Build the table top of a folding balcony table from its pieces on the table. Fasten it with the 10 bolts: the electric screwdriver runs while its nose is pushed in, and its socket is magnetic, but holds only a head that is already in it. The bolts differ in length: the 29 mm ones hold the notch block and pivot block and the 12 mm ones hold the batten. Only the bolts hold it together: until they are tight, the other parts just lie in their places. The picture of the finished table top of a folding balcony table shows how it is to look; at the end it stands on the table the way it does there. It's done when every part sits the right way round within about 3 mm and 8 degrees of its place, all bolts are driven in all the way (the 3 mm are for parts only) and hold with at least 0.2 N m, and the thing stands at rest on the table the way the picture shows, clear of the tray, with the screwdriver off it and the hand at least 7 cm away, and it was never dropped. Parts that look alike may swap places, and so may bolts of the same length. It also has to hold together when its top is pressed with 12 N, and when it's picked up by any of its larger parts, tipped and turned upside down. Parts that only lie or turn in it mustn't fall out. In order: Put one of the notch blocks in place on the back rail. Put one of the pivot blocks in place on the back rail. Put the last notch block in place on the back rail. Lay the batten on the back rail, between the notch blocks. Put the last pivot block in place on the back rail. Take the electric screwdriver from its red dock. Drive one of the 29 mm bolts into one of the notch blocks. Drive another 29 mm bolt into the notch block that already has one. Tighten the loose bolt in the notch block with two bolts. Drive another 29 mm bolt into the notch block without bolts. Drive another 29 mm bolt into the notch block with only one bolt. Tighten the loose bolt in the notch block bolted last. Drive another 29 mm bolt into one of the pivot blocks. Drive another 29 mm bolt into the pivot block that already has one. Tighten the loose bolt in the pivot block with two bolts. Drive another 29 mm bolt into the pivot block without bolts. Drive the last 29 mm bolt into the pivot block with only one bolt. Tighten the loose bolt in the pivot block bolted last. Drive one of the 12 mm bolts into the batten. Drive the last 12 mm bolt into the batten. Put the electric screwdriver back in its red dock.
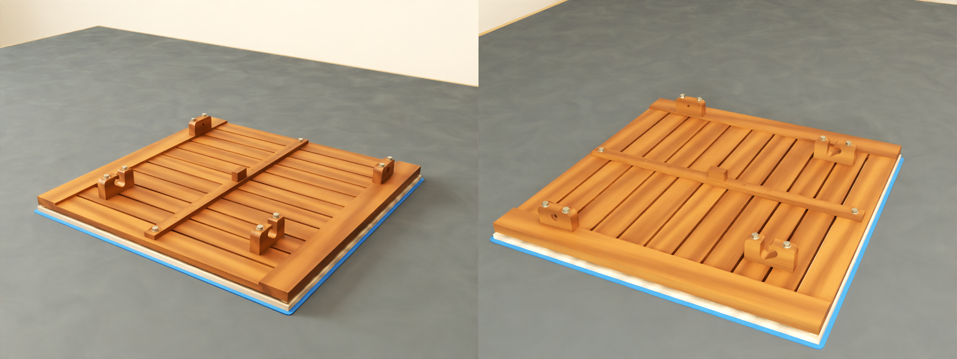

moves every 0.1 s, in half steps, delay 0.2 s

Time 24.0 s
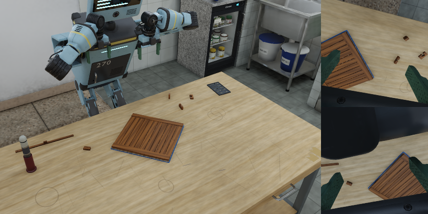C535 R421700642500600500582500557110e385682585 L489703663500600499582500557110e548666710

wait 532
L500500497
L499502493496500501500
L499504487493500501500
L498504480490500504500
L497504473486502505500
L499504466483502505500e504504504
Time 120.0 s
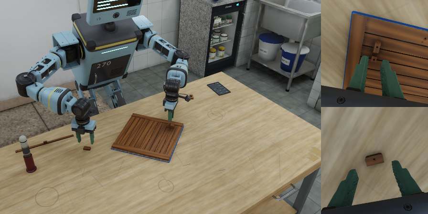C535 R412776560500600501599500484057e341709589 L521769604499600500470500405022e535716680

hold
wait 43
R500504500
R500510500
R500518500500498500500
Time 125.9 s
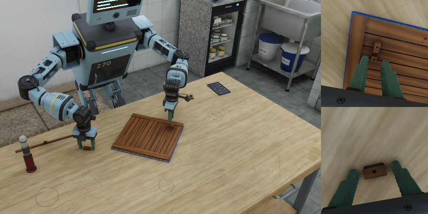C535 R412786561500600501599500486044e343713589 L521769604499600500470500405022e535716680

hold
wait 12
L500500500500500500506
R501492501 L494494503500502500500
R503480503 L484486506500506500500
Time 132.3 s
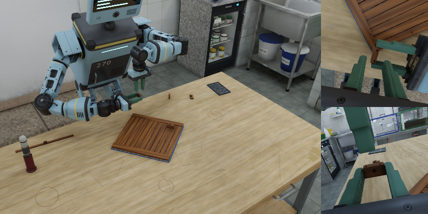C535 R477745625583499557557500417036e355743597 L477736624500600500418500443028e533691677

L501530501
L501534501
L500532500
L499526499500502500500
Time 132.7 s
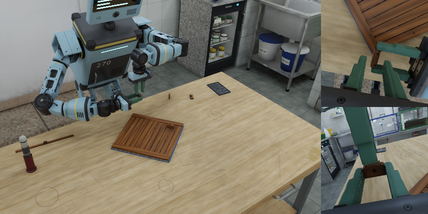C535 R477745625583499557557500417036e355743597 L477742624500600500418500443028e533695677

L499518499
L499510499
hold
hold
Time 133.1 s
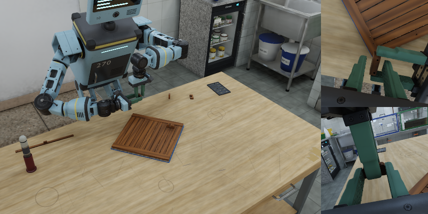C535 R477745625583499557557500417036e355743597 L477746624500600500417500444028e533697677

L500500500500500500472
hold
hold
hold
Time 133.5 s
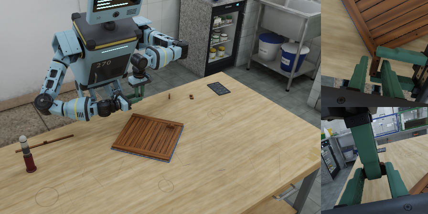C535 R477745625582499557557500418036e355743597 L477746624500600500417500444010e533697677

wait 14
R500500500500500500516
hold
hold
hold
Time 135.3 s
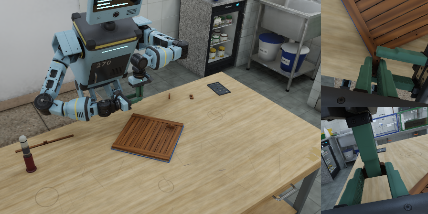C535 R477745625583499557557500417052e355743597 L477746624500600500417500444010e533697677

R499500499
R493500495
R484500491 L500498500
R470500481 L500492500
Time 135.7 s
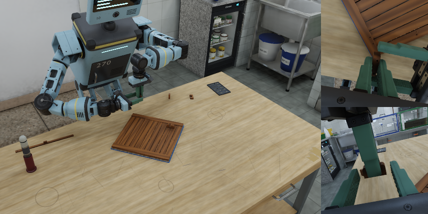C535 R476745624582499557557500418052e354743597 L477746624500600500417500444010e533697677

R455500471 L500484500
R441500459 L500474500500502500500
R433502452 L501470499500508500500
R428502449 L501478499501522499500
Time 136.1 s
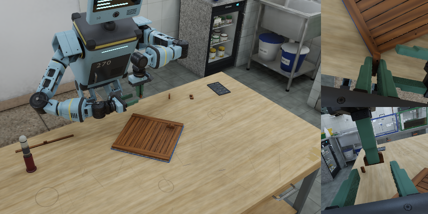C535 R467745618583499556556501417052e346741599 L477742624500600500417500444010e533695677

R426502451 L501494501500540500500
R435500454e454476506 L503510503500556500500
R447500462 L504522502500566500500
R463498474 L503530503500570500500
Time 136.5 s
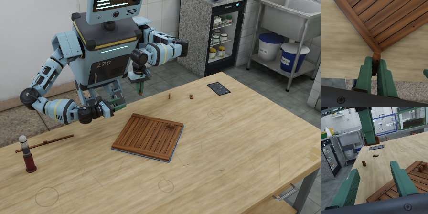C535 R451746606583499556556500417052e334736601 L478741624500600501403500476010e533695677

R478496485 L501530501500572500500
R489500494 L500530503500572500500
L497530503500572500500
R500500500 L498532504500574500500
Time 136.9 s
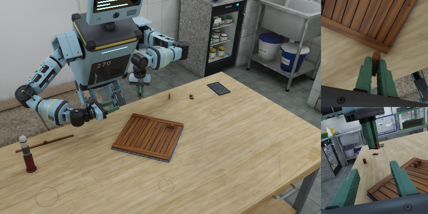C535 R446745603583499556556500417052e331734602 L478748625500600500404500529010e534699677

L498532504500574500500e503512503
L500530506499572501500
L500530506501572501500
L503530503501574501500
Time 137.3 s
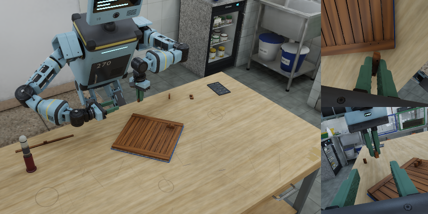C535 R446745603583499556556500417052e331734602 L477754626500600500429500570010e535703678

L503530500500574500500
L501532501500572500500
L500532503500572500500
L500532503499570501500
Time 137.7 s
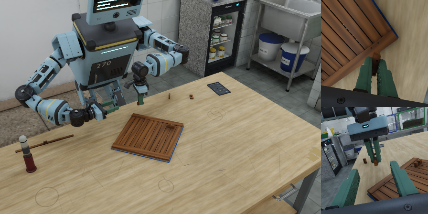C535 R446745603583499556556500417052e331734602 L478761626500600500476500597010e535706678

L500536503500564500500
L501540501500550500500
L501542499500534500500
L503544500500516500500
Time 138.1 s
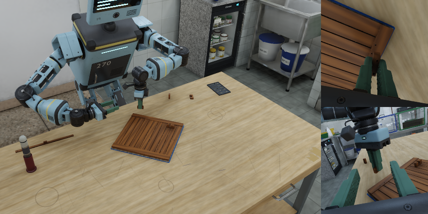C535 R446745603583499556556500417052e331734602 L478770627500600500525500597010e535710679

L501538499
L501528499500502500500
L500518500
hold
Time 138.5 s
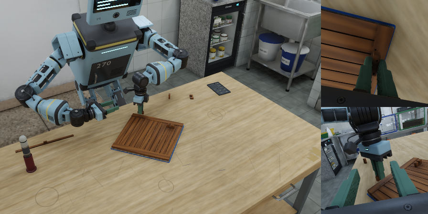C535 R446745603583499556556500417052e331734602 L478777627500600500530500596010e534714679

hold
hold
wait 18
L499506499
L499510499
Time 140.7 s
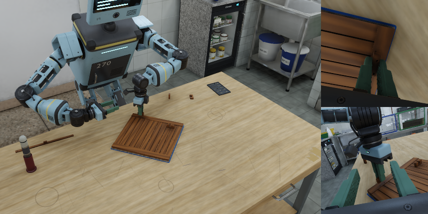C535 R446745603583499556556500417052e331734602 L478777627500600500530500595010e534714679

L499510499
L499510499
L499508499
L499506499
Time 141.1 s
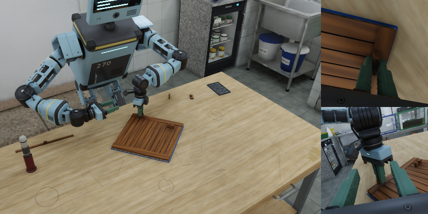C535 R446745603583499556556500417052e331734602 L478779626500600500530500595010e534716679

L500504500
L500504500
L501506499
L501506499
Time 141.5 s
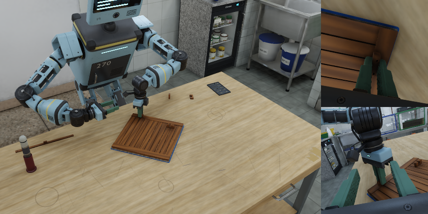C535 R446745603583499556556500417052e331734602 L478780626500600500530500595010e533716679

L501506501
hold
L500500500
L500500500
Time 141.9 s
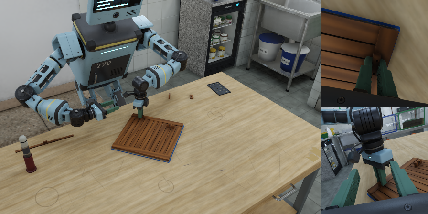C535 R446745603583499556556500417052e331734602 L478781626500600500530500595010e533717679

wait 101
L500500500500500500515
L500500500500500500512
hold
hold
L500498500
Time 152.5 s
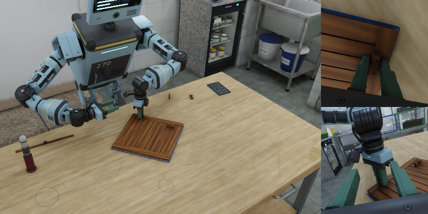C535 R446745603583499556556500417052e331734602 L478781626500600500530500595022e533717679

L500492500
L501482501
L507468505
L515458511500498500540
